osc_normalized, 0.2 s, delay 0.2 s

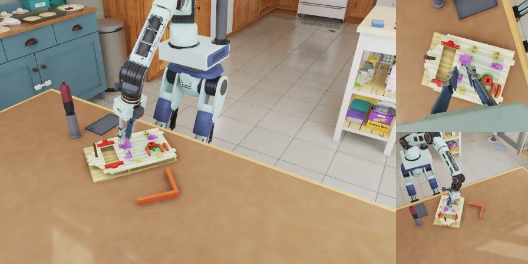R 609 141 90, -4 -32 -95, -100 5 3, 25. Base. Camera 1338 923 773, -71 -46 -54, -54 84 0

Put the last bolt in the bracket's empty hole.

[0.000, 0.000, 0.025, 0.000, 0.000, 0.000, 0.65, 0.000, 0.000, 0.000]
